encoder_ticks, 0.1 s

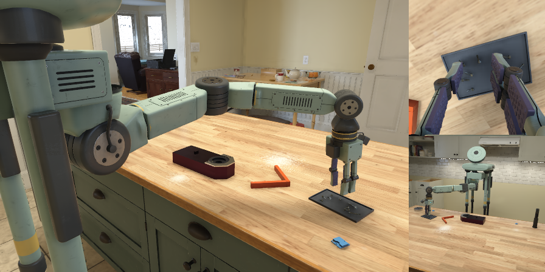R joints -6 97 97 68 84 81 -33, 815 -305 817, 9 -5 -99, -47 -88 0, 40. Torso joints 618. Base. Camera -4 -515 1222, 69 65 -32, 68 -73 -1
1977,3156,3151,2816,3001,2972,1674,40,618,0,0,2048

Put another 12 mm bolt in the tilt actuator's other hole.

2015,3152,3157,2751,2972,3020,1625,40,618,0,0,2048
